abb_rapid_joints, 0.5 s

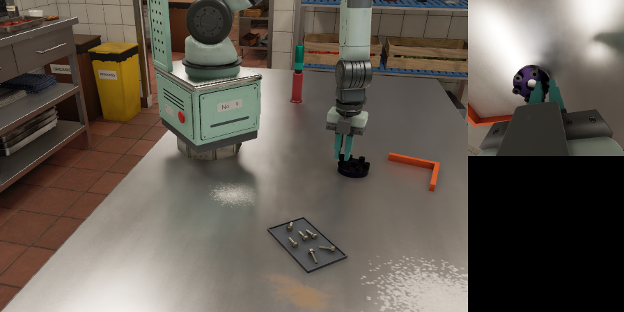R joints 35 52 -17 125 71 15 32, 238 -314 804, 0 0 -100, -54 84 0, 15. Camera -540 -1012 1318, 47 75 -46, 85 -53 0
MoveAbsJ [34.9,51.8,-17.5,124.7,70.5,14.8,31.6], vmax, fine, tool0;
g_MoveTo 15.1;

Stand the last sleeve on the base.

MoveAbsJ [35.9,52.2,-16.3,124.6,71.6,13.8,30.5], vmax, fine, tool0;
g_MoveTo 0.3;
